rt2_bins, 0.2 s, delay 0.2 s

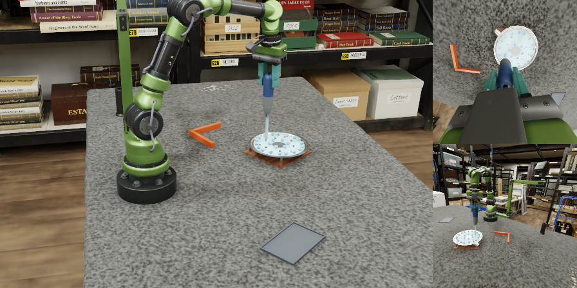R 409 181 999, 4 3 -100, 70 -71 1, 34. Camera -90 -1337 1534, 19 88 -43, 98 -21 1

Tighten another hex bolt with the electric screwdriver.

0 128 128 128 128 128 128 255
